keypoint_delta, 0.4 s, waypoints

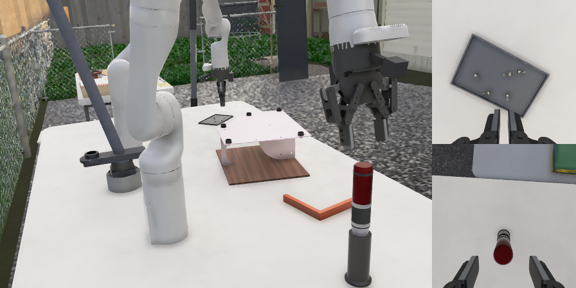R 230 224 675, 9 97 -21, -93 0 -37, 60. L 1 422 1843, 0 100 0, 5 0 100, 9. Camera 510, -2 32 95, 100 6 0

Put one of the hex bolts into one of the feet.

R500500500 L506517505499500505502500496
